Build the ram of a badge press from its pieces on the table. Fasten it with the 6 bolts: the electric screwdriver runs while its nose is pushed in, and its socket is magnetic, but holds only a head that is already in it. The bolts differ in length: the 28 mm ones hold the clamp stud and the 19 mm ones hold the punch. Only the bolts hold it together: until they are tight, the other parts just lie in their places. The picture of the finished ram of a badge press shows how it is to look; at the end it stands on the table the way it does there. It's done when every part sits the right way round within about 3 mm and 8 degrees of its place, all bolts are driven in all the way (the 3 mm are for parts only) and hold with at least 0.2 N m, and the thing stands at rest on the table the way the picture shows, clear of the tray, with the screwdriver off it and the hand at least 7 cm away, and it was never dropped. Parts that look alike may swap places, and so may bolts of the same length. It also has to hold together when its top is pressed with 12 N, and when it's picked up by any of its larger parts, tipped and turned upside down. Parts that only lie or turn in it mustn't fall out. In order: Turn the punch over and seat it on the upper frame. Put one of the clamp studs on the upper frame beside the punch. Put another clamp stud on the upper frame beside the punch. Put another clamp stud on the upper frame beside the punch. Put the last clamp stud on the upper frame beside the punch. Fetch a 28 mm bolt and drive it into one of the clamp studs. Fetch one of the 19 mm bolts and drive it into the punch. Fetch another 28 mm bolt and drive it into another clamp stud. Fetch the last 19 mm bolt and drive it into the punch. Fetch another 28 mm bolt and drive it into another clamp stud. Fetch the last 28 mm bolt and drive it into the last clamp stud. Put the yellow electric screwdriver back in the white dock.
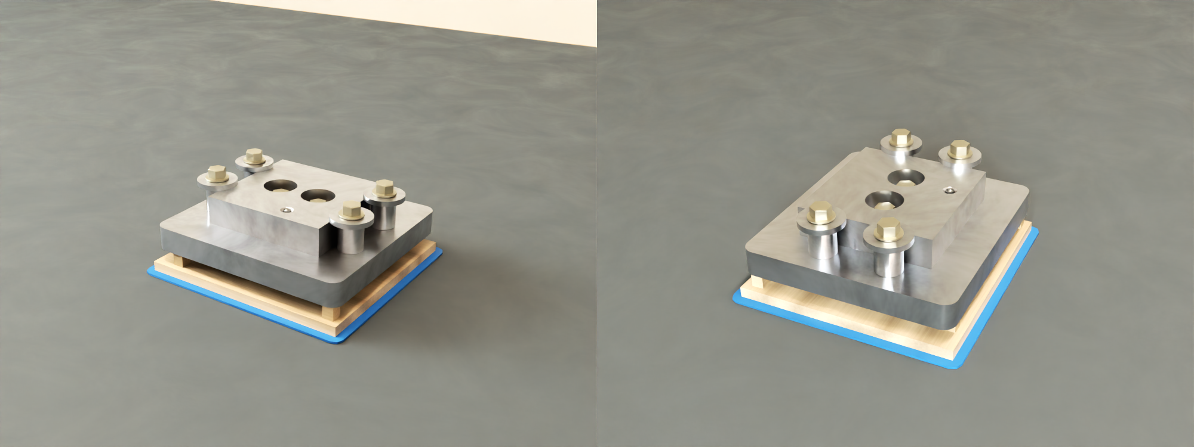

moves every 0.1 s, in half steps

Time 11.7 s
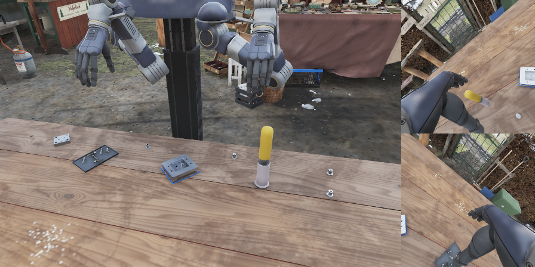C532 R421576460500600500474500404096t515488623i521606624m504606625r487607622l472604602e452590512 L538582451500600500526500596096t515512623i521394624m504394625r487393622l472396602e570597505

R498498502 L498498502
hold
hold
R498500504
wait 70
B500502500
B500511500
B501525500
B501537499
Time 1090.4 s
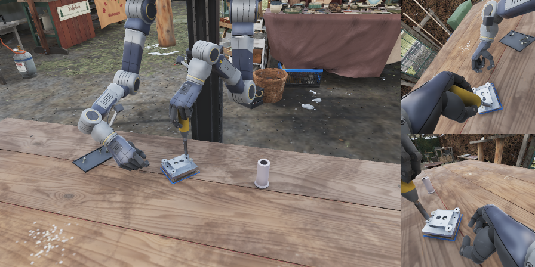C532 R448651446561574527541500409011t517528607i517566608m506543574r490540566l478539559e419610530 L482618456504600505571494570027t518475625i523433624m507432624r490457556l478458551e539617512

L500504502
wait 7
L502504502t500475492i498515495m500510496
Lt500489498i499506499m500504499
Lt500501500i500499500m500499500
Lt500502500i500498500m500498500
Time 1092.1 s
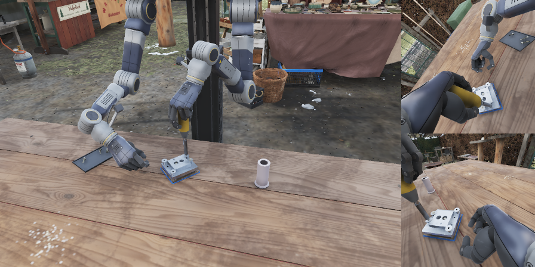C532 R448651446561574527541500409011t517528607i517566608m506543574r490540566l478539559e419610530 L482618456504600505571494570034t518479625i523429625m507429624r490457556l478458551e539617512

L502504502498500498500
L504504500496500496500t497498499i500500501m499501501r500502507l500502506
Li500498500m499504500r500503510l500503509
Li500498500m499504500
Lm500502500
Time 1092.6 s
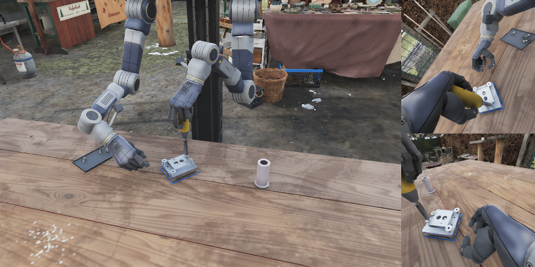C532 R448651446561574527541500409011t517528607i517566608m506543574r490540566l478539559e419610530 L482618456505600502571495570033t516478624i524429625m506432625r490460565l478461559e539617512

Lt500489498i499506499m500503499r500499500l501500500
Lt501477494i499512498m500509497r500500497l501500497
Lt503468489i498516496m499514494
Lr500500497
Lt503469489i498515496m500514494r500500497l501499497
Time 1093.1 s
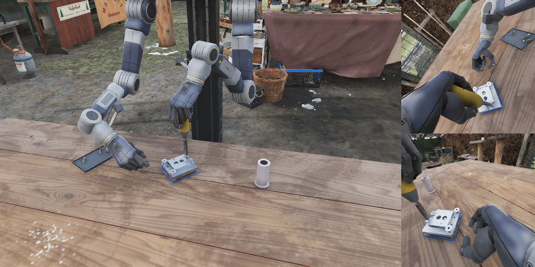C532 R448651446561574527541500409011t517528607i517566608m506543574r490540566l478539559e419610530 L482618456505600503571494570028t516476624i523432625m505433625r490460563l479461557e539617512

hold
Lr500500497
L500502502r500499497l500500498
Ll500500498
Lr500499497l500500498
Ll500499498
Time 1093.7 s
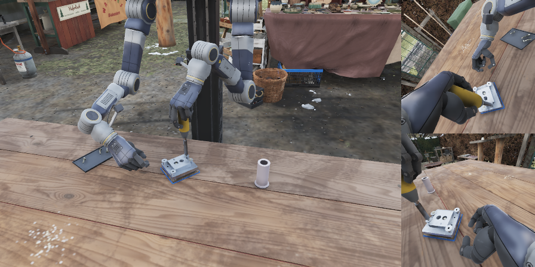C532 R448651446561574527541500409011t517528607i517566608m506543574r490540566l478539559e419610530 L482618456505600503571494570028t516476624i524432625m507433625r490459559l479460553e539617512

Lr500499498
Ll500499499
Lr500499499l500499499
hold
Lr500499499
Lm499514495
Lr499499499
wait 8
Lt504469489
hold
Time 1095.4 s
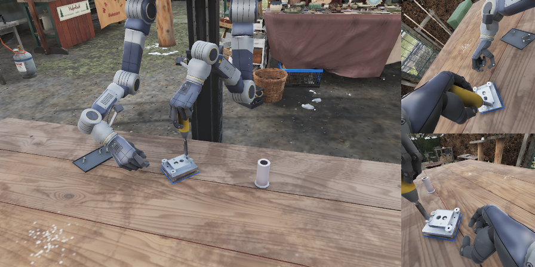C532 R448651446561574527541500409011t517528607i517566608m506543574r490540566l478539559e419610530 L482618456505600503571494570028t516476624i524432625m506433625r489458556l478458551e539617512

hold
Lt503469489
Lm500513495
hold
hold
hold
hold
hold
hold
hold
hold
hold
hold
Li498516495
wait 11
L500504502
L500508502
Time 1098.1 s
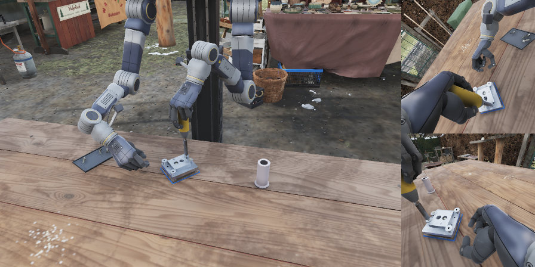C532 R448651446561574527541500409011t517528607i517566608m506543574r490540566l478539559e419610530 L482618456506600502571494570028t517476624i524432625m506433625r489457556l478458551e539617512

hold
L502508504
hold
L500508502
L500508502
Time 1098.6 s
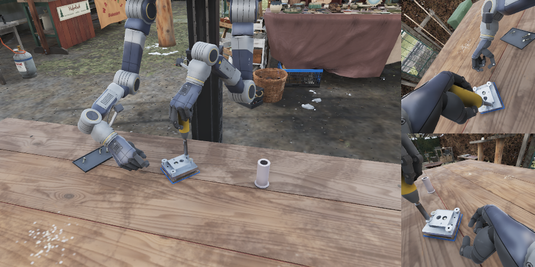C532 R448651446561574527541500409011t517528607i517566608m506543574r490540566l478539559e419610530 L482619456505600502571494570028t517476624i524432625m506433625r489457556l478458551e539617513

hold
L502508504
hold
hold
L500506502
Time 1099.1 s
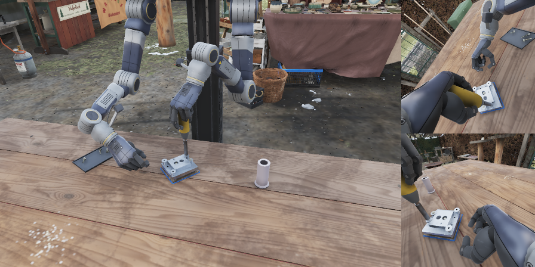C532 R448651446561574527541500409011t517528607i517566608m506543574r490540566l478539559e419610530 L482619456505600502571495570028t517476624i524432625m506433625r489457556l478458551e539617513

hold
L500508502
L500510502t502469489
hold
hold
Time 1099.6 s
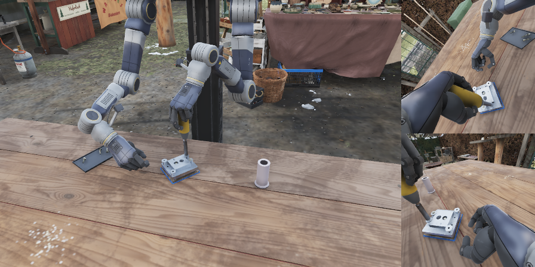C532 R448651446561575527541500409011t517528607i517566608m506543574r490540566l478539559e419610530 L482619456505600502571494570028t517476624i524432625m506433625r489457556l478458551e539617513

L502510502
R500494500
R496488502500502500500t500501500i500499500
R487484506500508502500
R477484511503518506500t500503500i500497500
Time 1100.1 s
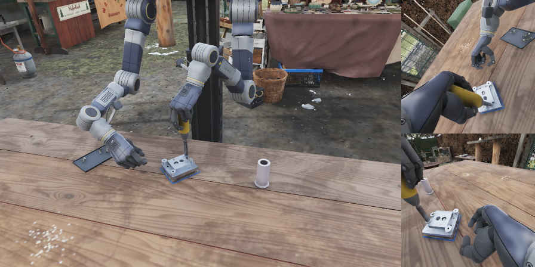C532 R446649447561575525537501407010t517529607i517565608m506543574r490540566l478539559e419611531 L482620456505600502571494570028t517476624i524432625m506433625r489457556l478458551e539617513

R464482516507530509500t500502499i500498499m500500499
R452482522507540511500t501504498i501496498m500500497r500500497l500500498 L500510504
R444486525508546515500t501505498i501495498m500500497l501500497
R440490525510550515500t501503499i501497499m500500497r500500497
R439494525510550515500t500503499i500497499m500500497r500500497l501501498
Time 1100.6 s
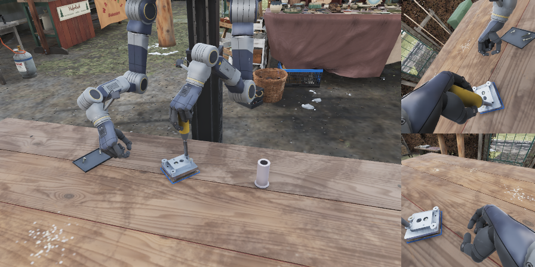C532 R431645452558581506496510401002t518535605i519560606m506543571r490540562l479539557e424617545 L482620456505600502571495570028t517476624i524432625m506433625r489457556l478458551e539617514

R439498527510550515500t500503499i500497499m500500497r500500497l501500498 L502510502
R440500525510550517500t500503499i500497499m500500497r500500497l500500498
R442502525510550517500t500503500i500497500m500500497r500500497l500500498 L502510502
R444504525510550515500t499496502i499503502m500500506r500500505l500500505
R444506525510550515500l500499505
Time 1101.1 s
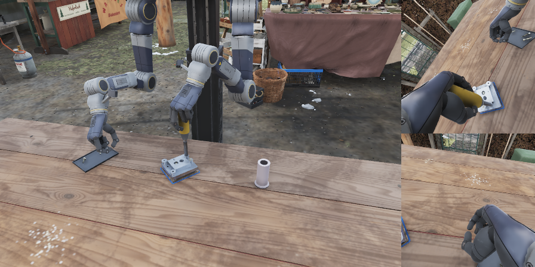C532 R416646457546588490453515413000t518537604i519557606m506543568r490540560l479540555e432619555 L482620456505600502571495570028t517476624i524432625m506433625r489457556l478458551e539617514

R442506525510548517500
R442504525510548517500i500501501
R444506525510550515500r500500501 L500510504
R444510525510550515500
R444514525512550517500 Lt496470489m500510496
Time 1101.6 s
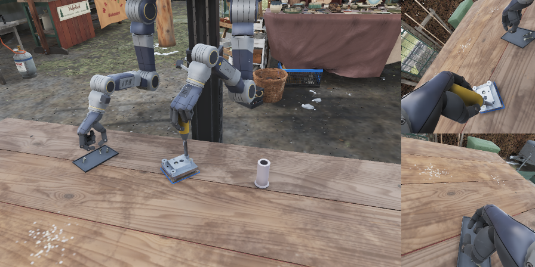C532 R398648464524595481415511449004t517533606i518561608m506543574r490540566l479539559e435620558 L482620456505600502570495571026t525475624i523432625m506436624r489457556l478458551e539617514

R446518524512550517500 Lt491470490
R446522522510550517500 L500510504
R448526520508548515500
R455526515508538513500
R467524508505528509500
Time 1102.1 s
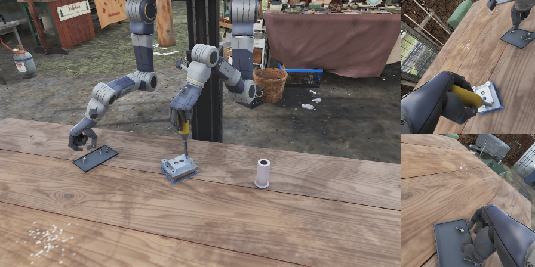C532 R383655470503599483401501489004t517533606i518561608m506543574r490540566l479539559e433619555 L482620456505600502571495570028t516476624i524432625m506434625r489457556l478458551e539617514

R482518504503516506500 Lm500512495
R495514505502508502500
hold
hold
hold
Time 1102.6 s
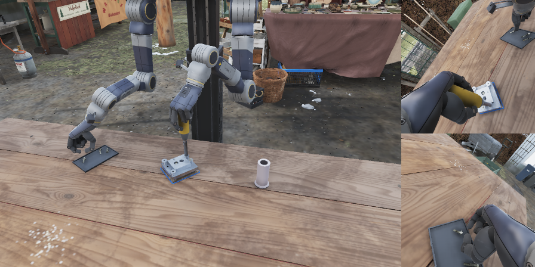C532 R382657470501599484400500495004t517533606i518561608m506543574r490540566l479539559e432619554 L482620456505600502571495570028t516476624i524432625m506433625r489457556l478458551e539617514

hold
hold
Lt500470489
hold
Lm499512496
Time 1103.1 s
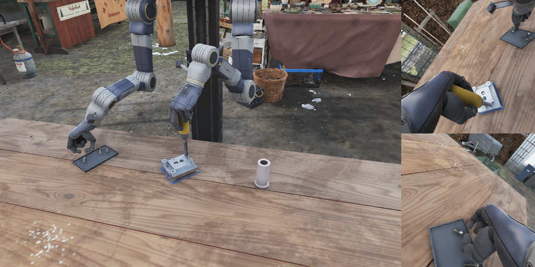C532 R382657470501599484400500494004t517533606i518561608m506543574r490540566l479539559e432619554 L482620456505600502571495570028t516476624i524432625m506433625r489457556l478458551e539617514

L502510502
hold
hold
hold
hold
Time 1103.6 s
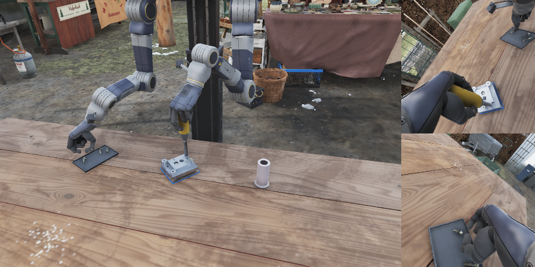C532 R382657470501599484400500494004t517533606i518561608m506543574r490540566l479539559e432619554 L482620456505600503571495570028t516476624i524433625m506434625r489457556l478458551e539617514

hold
hold
hold
hold
hold
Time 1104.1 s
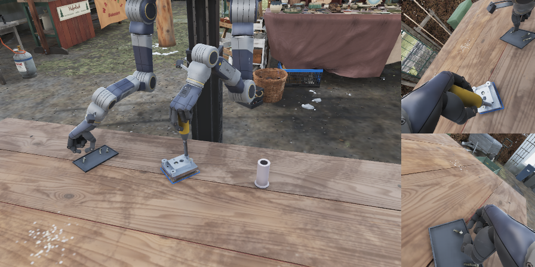C532 R382657470501599484400500494004t517533606i518561608m506543574r490540566l479539559e432619554 L482620456505600503571495570028t516476624i524433625m506434625r489457556l478458551e539617514

hold
hold
hold
hold
hold
hold
hold
hold
hold
Lt499470490
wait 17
Lm501512496
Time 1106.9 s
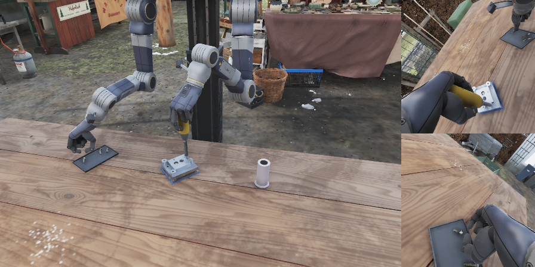C532 R382657470501599484400500494004t517533606i518561608m506543574r490540566l479539559e432619554 L482620456505600503571495570028t516476624i524433625m506434625r489457556l478458551e539617514

Li498516495
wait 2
Lm499511496
hold
Lt500470490
L502506502m500512496
